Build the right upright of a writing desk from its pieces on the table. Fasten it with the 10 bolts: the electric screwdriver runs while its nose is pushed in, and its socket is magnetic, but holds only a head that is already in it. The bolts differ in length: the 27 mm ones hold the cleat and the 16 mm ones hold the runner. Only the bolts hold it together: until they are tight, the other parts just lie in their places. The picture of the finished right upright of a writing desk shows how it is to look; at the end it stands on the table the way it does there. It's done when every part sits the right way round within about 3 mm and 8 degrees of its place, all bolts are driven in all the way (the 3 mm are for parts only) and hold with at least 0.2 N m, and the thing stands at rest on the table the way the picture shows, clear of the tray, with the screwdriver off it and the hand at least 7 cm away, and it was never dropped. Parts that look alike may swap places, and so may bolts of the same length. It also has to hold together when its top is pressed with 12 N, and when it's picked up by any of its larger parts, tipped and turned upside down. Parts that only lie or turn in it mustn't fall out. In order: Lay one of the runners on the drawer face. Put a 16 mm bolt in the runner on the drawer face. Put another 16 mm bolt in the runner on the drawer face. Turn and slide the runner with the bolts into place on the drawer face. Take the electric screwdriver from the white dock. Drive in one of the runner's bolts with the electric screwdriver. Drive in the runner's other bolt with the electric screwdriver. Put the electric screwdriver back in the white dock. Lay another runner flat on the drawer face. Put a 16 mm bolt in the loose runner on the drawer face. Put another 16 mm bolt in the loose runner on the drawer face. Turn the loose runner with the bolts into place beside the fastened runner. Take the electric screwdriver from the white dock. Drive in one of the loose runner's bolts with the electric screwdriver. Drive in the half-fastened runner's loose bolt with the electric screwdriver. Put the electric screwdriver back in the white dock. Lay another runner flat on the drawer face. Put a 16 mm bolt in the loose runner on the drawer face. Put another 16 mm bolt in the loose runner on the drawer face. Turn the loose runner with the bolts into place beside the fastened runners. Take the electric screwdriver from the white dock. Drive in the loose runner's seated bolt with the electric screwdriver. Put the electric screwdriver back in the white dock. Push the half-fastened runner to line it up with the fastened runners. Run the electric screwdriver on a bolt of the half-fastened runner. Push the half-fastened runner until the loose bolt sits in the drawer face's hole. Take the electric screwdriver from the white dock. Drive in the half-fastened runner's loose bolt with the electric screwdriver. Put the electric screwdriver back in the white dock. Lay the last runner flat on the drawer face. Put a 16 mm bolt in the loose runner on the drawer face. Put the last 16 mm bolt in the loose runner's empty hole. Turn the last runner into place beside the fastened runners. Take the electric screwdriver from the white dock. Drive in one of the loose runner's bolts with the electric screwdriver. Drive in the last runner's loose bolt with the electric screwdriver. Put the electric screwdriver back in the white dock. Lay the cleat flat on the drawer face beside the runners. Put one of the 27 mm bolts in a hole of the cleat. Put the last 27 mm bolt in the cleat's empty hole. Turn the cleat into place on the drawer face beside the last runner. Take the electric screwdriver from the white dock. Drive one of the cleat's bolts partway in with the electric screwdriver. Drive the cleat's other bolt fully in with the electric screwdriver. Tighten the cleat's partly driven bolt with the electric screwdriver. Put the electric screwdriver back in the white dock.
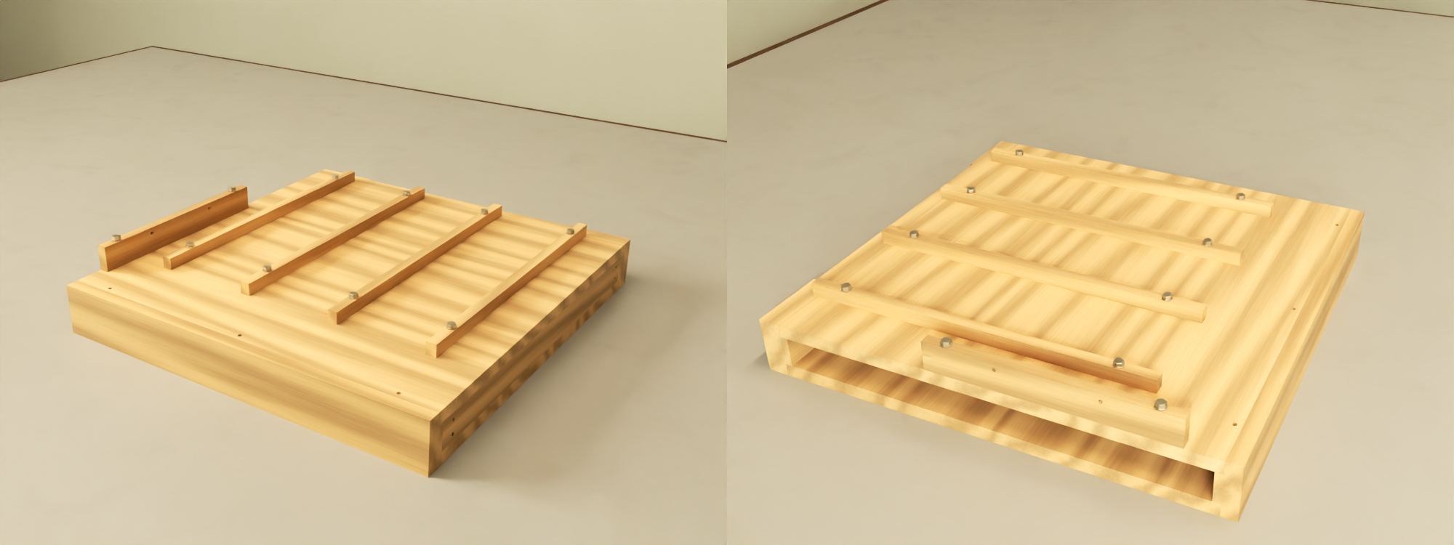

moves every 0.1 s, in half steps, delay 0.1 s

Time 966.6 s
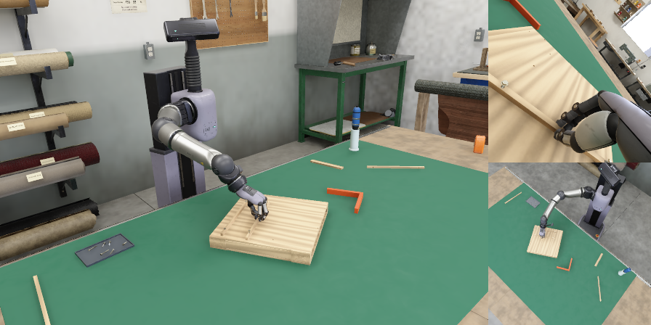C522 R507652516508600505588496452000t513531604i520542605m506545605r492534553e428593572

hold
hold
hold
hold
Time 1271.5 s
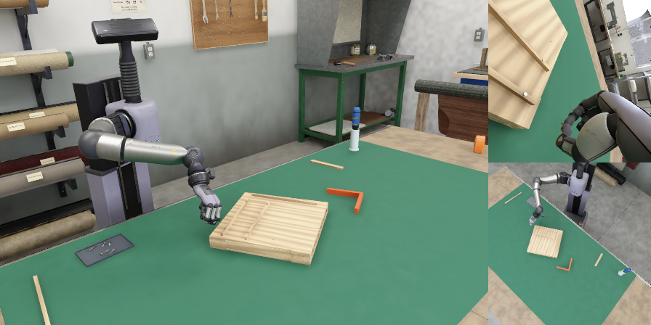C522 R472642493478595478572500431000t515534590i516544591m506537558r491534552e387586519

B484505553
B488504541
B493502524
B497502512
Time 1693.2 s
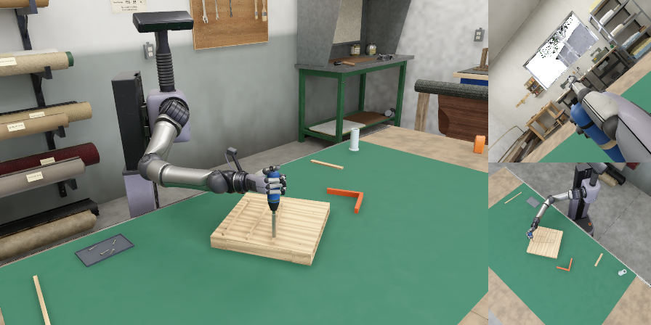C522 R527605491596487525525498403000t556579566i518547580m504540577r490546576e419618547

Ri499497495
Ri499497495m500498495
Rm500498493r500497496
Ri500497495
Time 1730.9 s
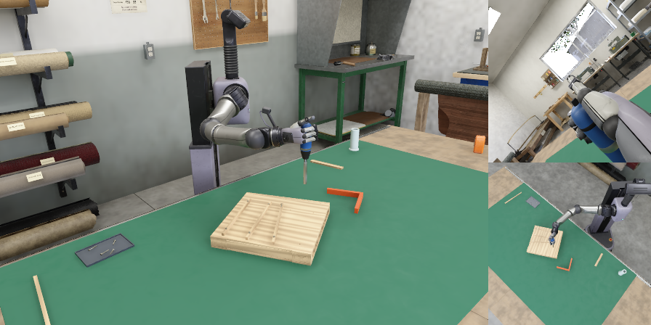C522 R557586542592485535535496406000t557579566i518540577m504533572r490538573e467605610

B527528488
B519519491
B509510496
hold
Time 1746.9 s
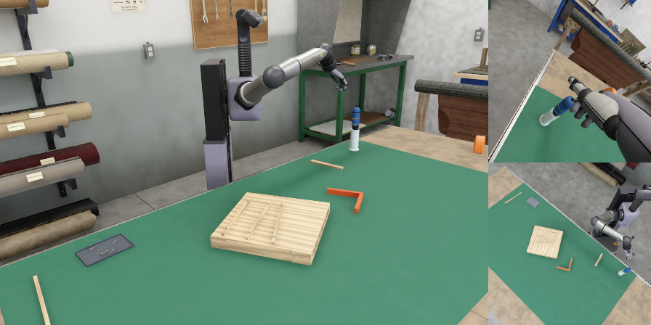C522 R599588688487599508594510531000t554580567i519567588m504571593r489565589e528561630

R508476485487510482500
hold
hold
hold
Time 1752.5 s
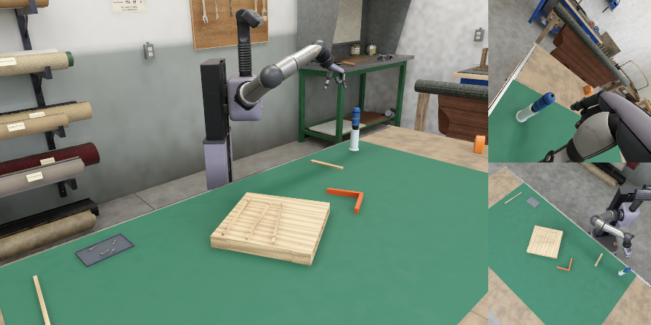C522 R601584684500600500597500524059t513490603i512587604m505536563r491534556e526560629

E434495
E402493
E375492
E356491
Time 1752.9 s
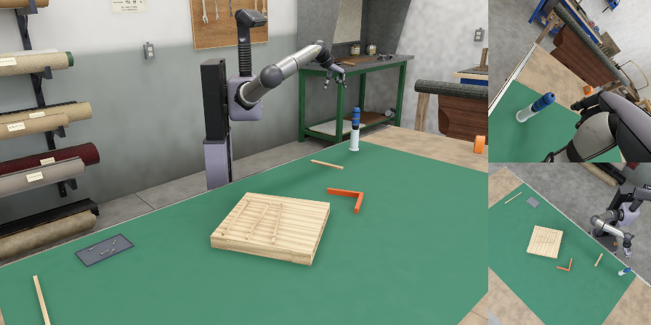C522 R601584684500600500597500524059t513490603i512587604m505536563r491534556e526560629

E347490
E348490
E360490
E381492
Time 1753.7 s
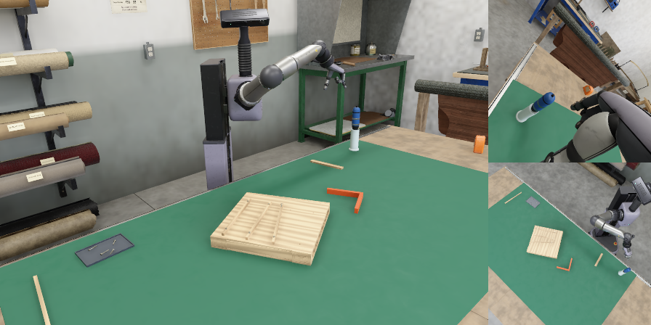C522 R601584684500600500597500524059t513490603i512587604m505536563r491534556e526560629

hold
hold
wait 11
R500508502500498500500t500506502i500498501
R502532504500492500500t500511503i500493502m500500499r500500499
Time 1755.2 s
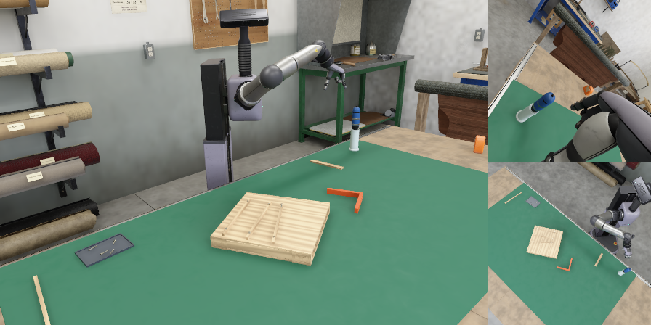C522 R601584684500600500597500524059t513490603i512587605m505536563r491534556e526560629

R503560508500486500500t500516503i500487503m500500497r500500497e503532486
R505588510500478500500t500523502i501478503
R505606512500474500500t500519501m500500497
R505616514500472500500t501521499i502480500m500500497r500500498
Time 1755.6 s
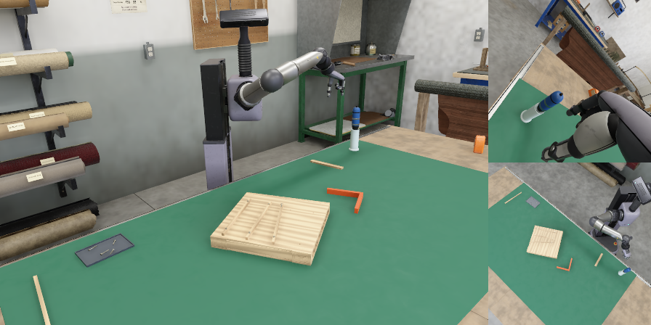C522 R602594685500600500595501532031t513510607i513569608m505536560r491534553e526564628

R505622514500470500500t501509499i501492500r500500498
R505624514500470500500t502527489i502476490m500500497r500500498
R505626514500470500500t502524489i503476487
R505626512502470498500t500513494i501486492m500500501r500500501
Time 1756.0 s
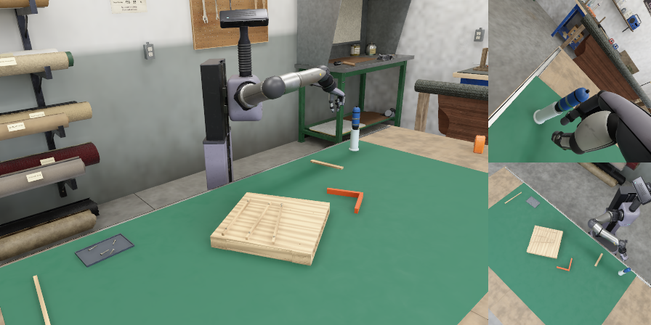C522 R603613687499600499588501547000t514533602i515546604m505536557r491534551e527570625

R505620512502472498500t498493504i497505503m500500506r500500505e518544495
R503608508500474500500i494509504
R503586508500480500500t499496503i497504503
R502554506500486500500i499501500
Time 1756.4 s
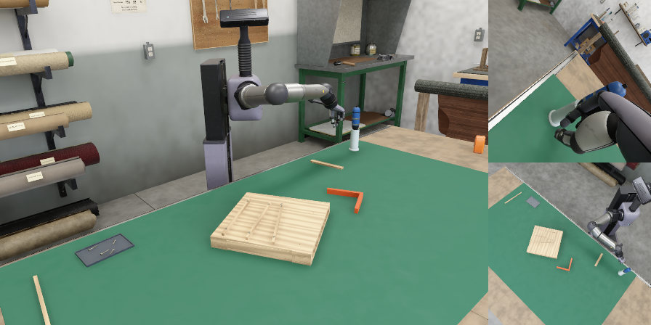C522 R604632688500600500580500560000t513530604i513550605m505536561r491534555e530577625

Rt501510497i502490497m500500499r500500499
Rt502519492i503481492m500500497r500500497
Rt503525488i505476488
Rt503521489m500500497r500500498
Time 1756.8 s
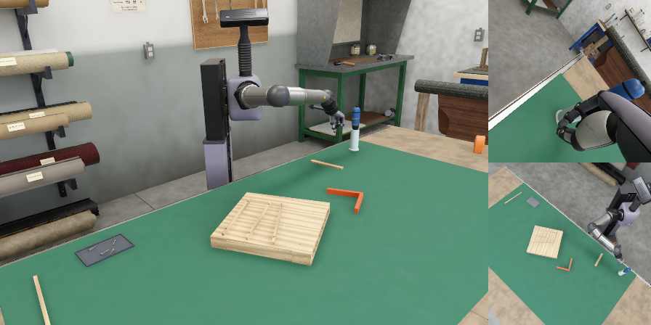C522 R604637688500600500577500563000t513537602i519542603m505536560r491534554e532579625

Rt504517491i499484491m500500497r500500498
Rt506509496i501491495r500500498 B500499500
Rt506507497i501495497m500500497r500500498 B501490500
Rt506506498i501496498r500500498 B502476500
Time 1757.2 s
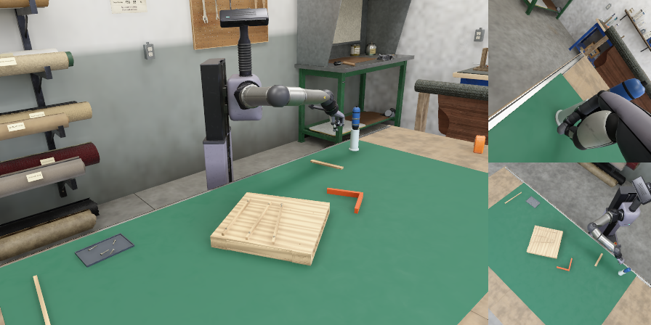C522 R604637688500600500577500563000t508544599i516535600m505537557r491534551e532579625

Rt504488505i497512505m500500502r500500505 B504464500
Rr500500505 B504463500
Ri498511505 B503473501
Rm500500504
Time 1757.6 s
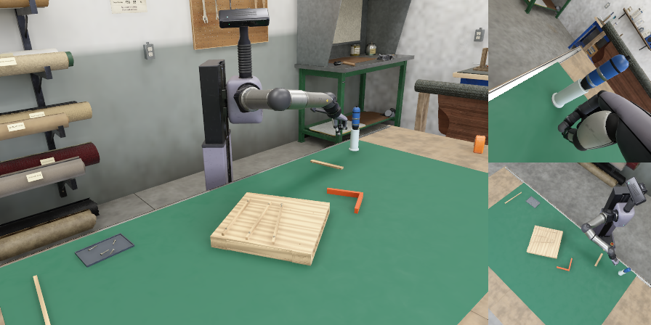C522 R604637673500600501577500563000t507540601i515539602m505537558r491534555e532579612

Rm500500504
Rt506493503
hold
hold
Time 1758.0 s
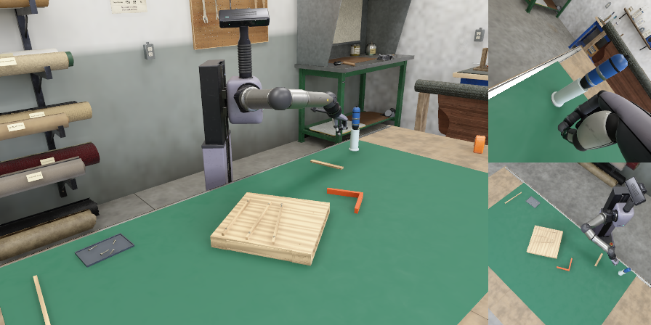C522 R604636674500600500577500563000t507539602i515540603m505537562r491534555e532579610

hold
hold
hold
hold
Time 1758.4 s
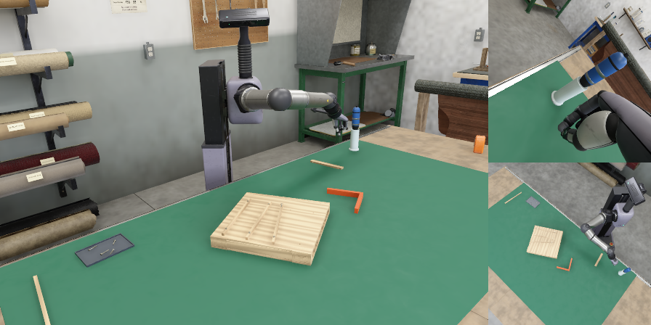C522 R604637673500600500577500563000t507539602i515540603m505537562r491534555e532579610

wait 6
R498498500
R483500479500504500500
R467500454500510500500
R448502420500518500500
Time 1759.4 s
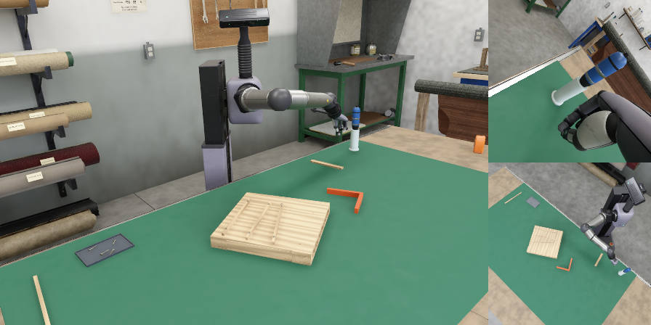C522 R604637672500600500578500563000t507539602i515540603m505537562r491534555e531579609

R435502397500522500500
R428502385500526500500
R426502382500526500500
R424504382500526502500
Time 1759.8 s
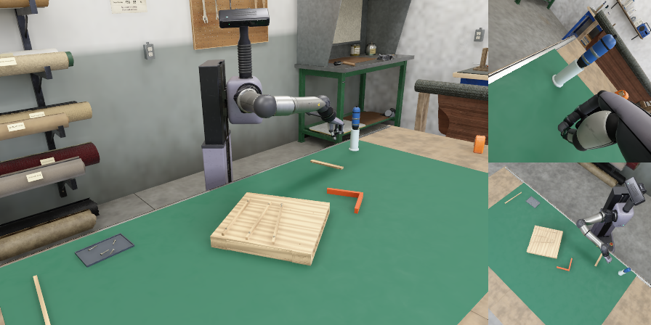C522 R595637658500600501584499554000t507539602i515540603m505537562r491534555e515584603

R424506380498526502500
R422506380498526502500
R420506380498526502500e376566525
R420504380500526502500
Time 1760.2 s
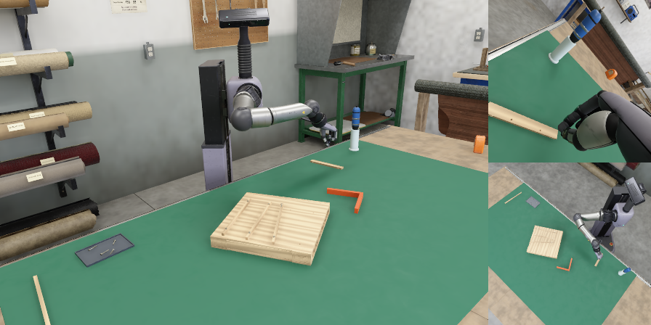C522 R583638638500600500591500542000t507539602i515540603m505537562r491534555e493596602

R421504376500526502500
R423506376500526500500
R425508374498526500500
R425508378498526502500
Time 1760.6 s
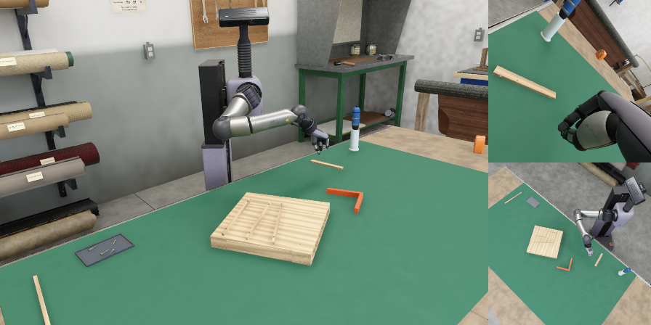C522 R571638619500600501596500528000t507539602i515540603m505537562r491534555e476605607

R422506380498528502500
R422504380500528502500
R423504378500528502500
R423504376500526500500
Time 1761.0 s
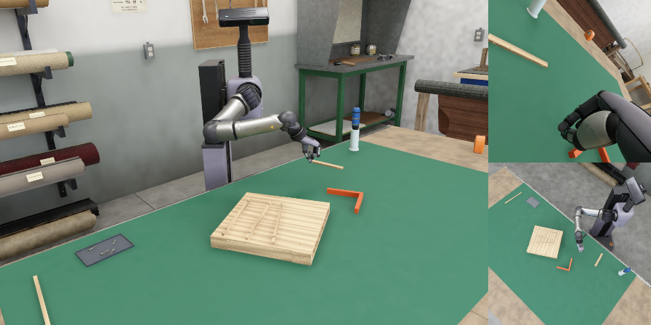C522 R559640599500600500599500514000t507539602i515540603m505537562r491534555e467609613

R423504376498526502500e479510515
R425504378498526500500
R427504378498526502500
R427502378498526502500
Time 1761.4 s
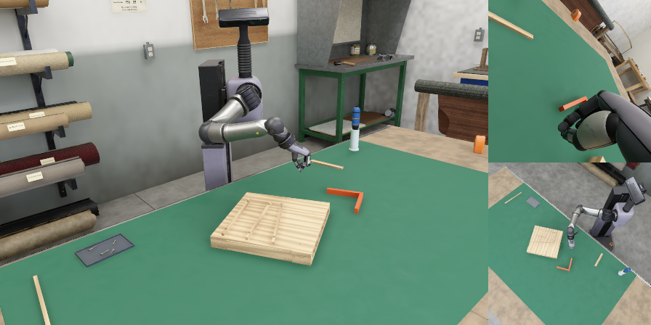C522 R547640580500600500600500500000t507539602i515540603m505537562r491534555e463611616

R425500378498528500500e511496491
R423502378500528500500
R421506378500528500500
R422508382500526502500
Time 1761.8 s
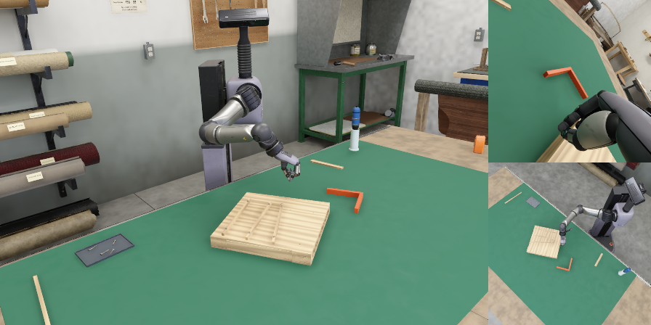C522 R535641560500600500599500485000t507539602i515540603m505537562r491534555e464610615

R430510389498524502500
R448520414498518502500
R468530442498512502500e529500484
R484528469498508500500
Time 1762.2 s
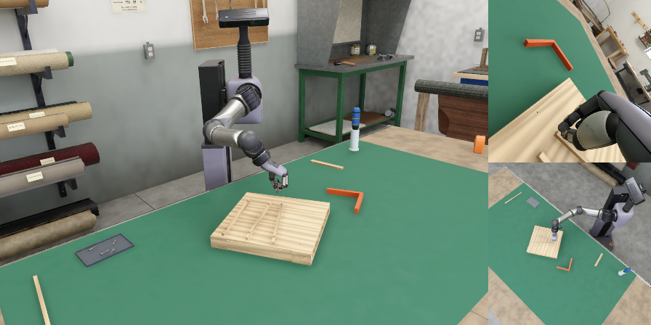C522 R524643542500600501596500472000t507539602i515540603m505537562r491534555e468607612

hold
hold
hold
hold
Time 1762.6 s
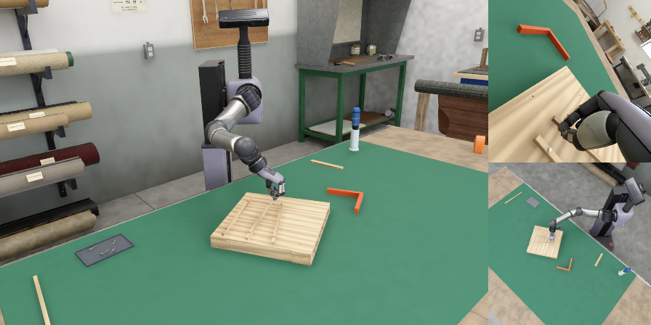C522 R522646538500600500595500469000t507539602i515540603m505537562r491534555e470608611

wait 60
Rt506491503i499509502
Ri498510502
Rt505490503
Rt503495501
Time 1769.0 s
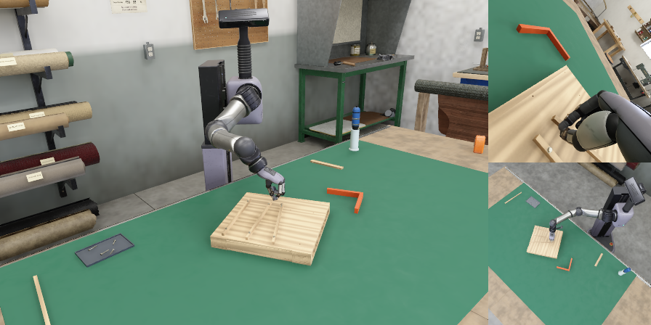C522 R522647538500600500595500469000t509534603i514545604m505537563r491534555e470608611

hold
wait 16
R502500502
R502506504
R504510506
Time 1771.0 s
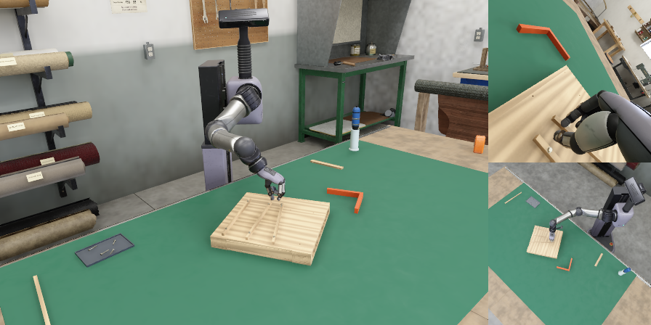C522 R522647538500600500595500469001t512529604i513549605m505537563r491534555e470608611

R504512506
R504514504
R504514504
R502512502
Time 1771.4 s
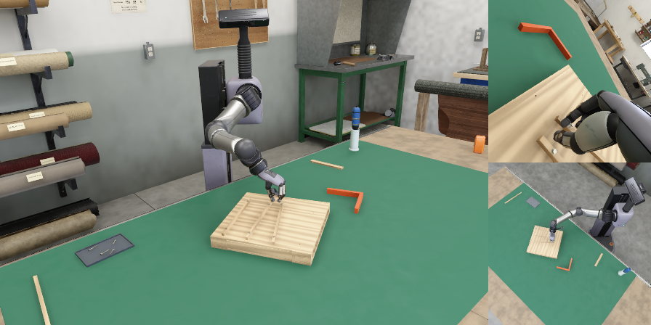C522 R522649539500600500595500469001t512529604i513549605m505537563r491534555e470609611

hold
hold
hold
hold
hold
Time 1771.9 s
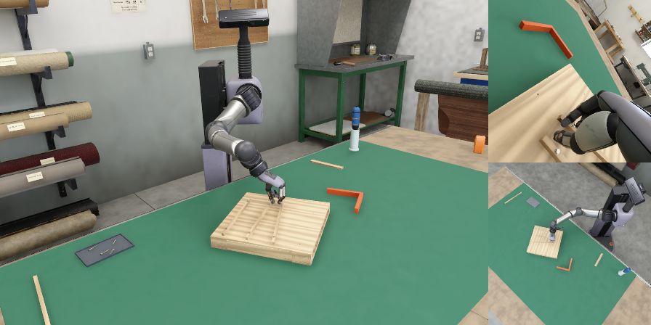C522 R522650539500600500595500469001t512529604i513549605m505537563r491534555e470609611

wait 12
R502500502
R502502502
R502504502
R502504502
R502506502
R500506504
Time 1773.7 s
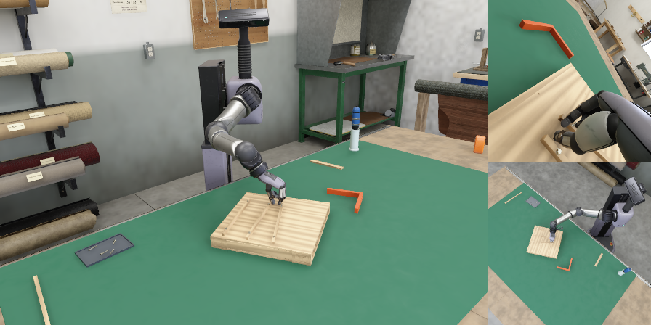C522 R522651539500600500595500469001t512529604i513549605m505537563r491534555e470610611

R500506504
R502504504
R502502502
hold
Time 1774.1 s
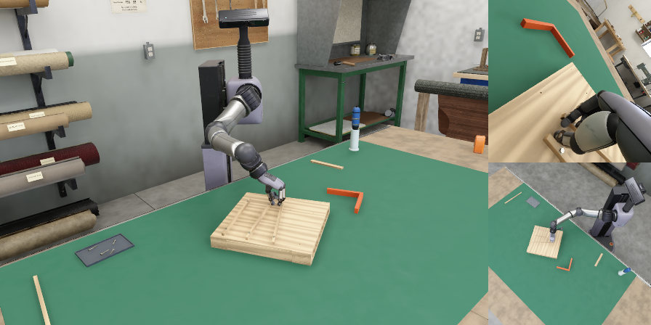C522 R522652539500600500595500469001t512529604i513549605m505537563r491534555e470610611

Ri500501501
hold
hold
Ri499502500
hold
Ri499503500
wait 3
Ri499504501
hold
hold
R504500502
Ri499504501
hold
hold
Rt501499500i499505501
hold
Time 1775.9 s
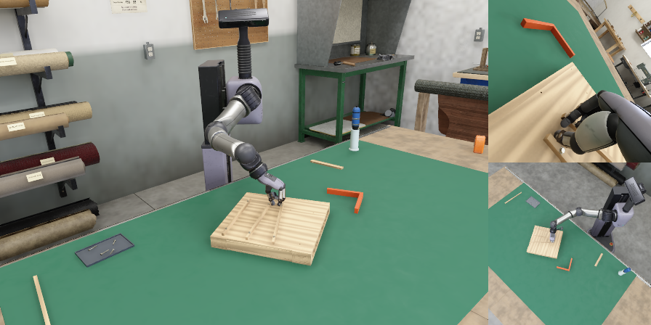C522 R522652539500600500595500469001t512529604i513549605m505537563r491534555e470610611

Rt501499501
Ri499505502
hold
hold
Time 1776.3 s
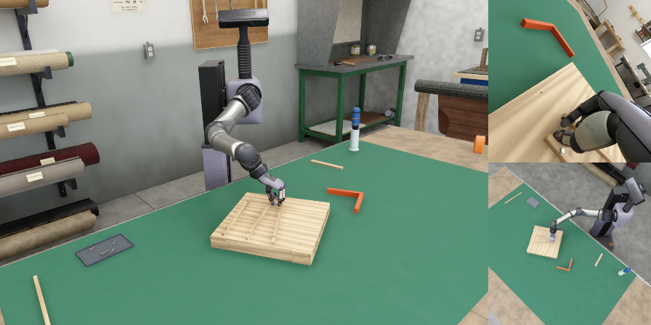C522 R522652539500600500595500469001t513530605i513549606m505537563r491534555e470610611

Ri499505501
Rt500499500
hold
Ri499506500
hold
hold
Rt500499500
Rt500499499
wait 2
Rt499498500i499507501
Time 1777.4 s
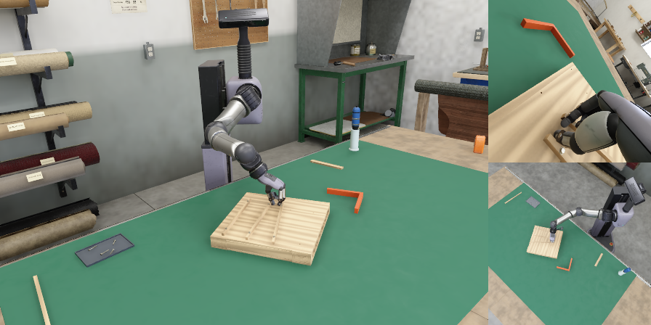C522 R522652539500600500595500469001t513529604i513549605m505537563r491534555e470610611

Ri499507502
hold
Rt499498501
hold
Ri499507501
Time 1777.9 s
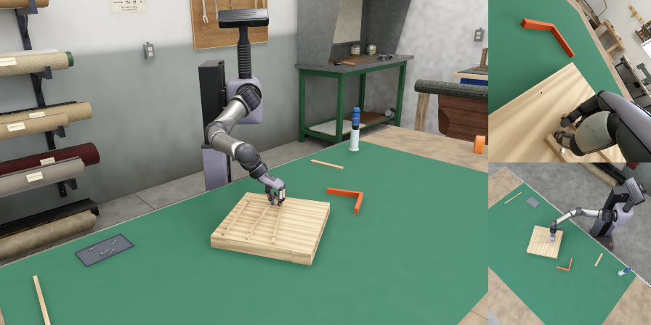C522 R522652539500600500595500469001t513529604i513549605m505537563r491534555e470610611

hold
hold
Rt500498501
hold
hold
Ri499508502
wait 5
Ri499508501
hold
Rt500496501i499510501
Rt500495501
Rt500493501i498512501
Rt500492500i498513501
Ri498514501
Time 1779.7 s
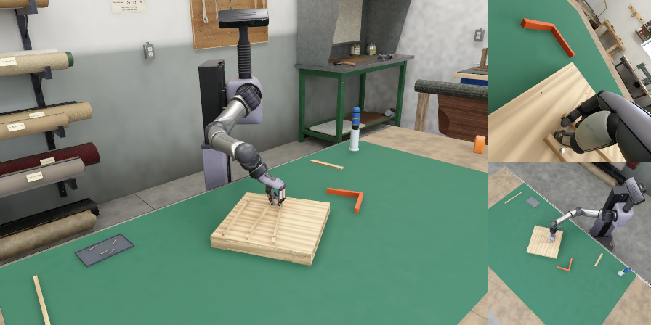C522 R522652539500600500595500469001t513529605i513549605m505537563r491534555e470610611

Rt500491501
Rt500490501i498515502
Ri498516503
Rt500489502
